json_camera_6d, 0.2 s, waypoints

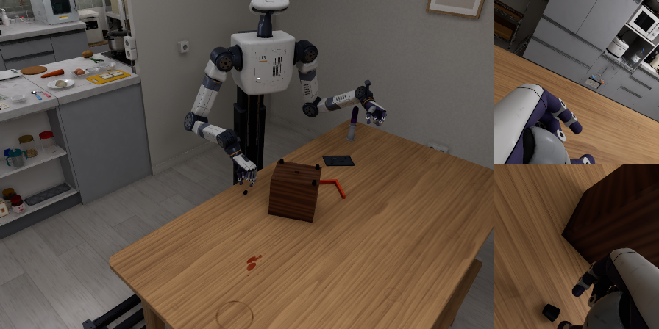R -4 84 1769, -10 94 32, 95 18 -25, 19, tips 15 23 124, 15 71 125, 6 44 74, -10 41 66, -21 39 60. L 596 -198 1846, -46 72 -52, -88 -27 39, 15, tips 15 -26 124, 15 -68 125, 6 -44 74, -10 -40 66, -21 -39 59. Base. Camera 1065, 2 -85 -53
{"right": {"position": [-0.004, 0.084, 1.769], "rotation": [0.293, -0.277, 0.915, 0.951, 0.181, -0.250], "gripper": 0.019, "thumb": [0.015, 0.023, 0.124], "index": [0.015, 0.071, 0.125], "middle": [0.006, 0.044, 0.074], "ring": [-0.010, 0.041, 0.066], "little": [-0.021, 0.039, 0.060]}, "left": {"position": [0.596, -0.198, 1.846], "rotation": [-0.140, -0.638, -0.757, -0.878, -0.273, 0.392], "gripper": 0.015, "thumb": [0.015, -0.026, 0.124], "index": [0.015, -0.068, 0.125], "middle": [0.006, -0.044, 0.074], "ring": [-0.010, -0.040, 0.066], "little": [-0.021, -0.039, 0.059]}, "base": [0.000, 0.000, 0.000]}

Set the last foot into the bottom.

{"right": {"position": [-0.004, 0.084, 1.769], "rotation": [0.292, -0.273, 0.917, 0.951, 0.181, -0.249], "gripper": 0.017, "thumb": [0.015, 0.026, 0.124], "index": [0.015, 0.071, 0.125], "middle": [0.006, 0.044, 0.074], "ring": [-0.010, 0.041, 0.065], "little": [-0.021, 0.039, 0.060]}, "left": {"position": [0.596, -0.198, 1.846], "rotation": [-0.140, -0.638, -0.757, -0.878, -0.273, 0.392], "gripper": 0.015, "thumb": [0.015, -0.026, 0.124], "index": [0.015, -0.069, 0.125], "middle": [0.006, -0.044, 0.074], "ring": [-0.010, -0.040, 0.066], "little": [-0.021, -0.039, 0.059]}, "base": [0.000, 0.000, 0.000]}
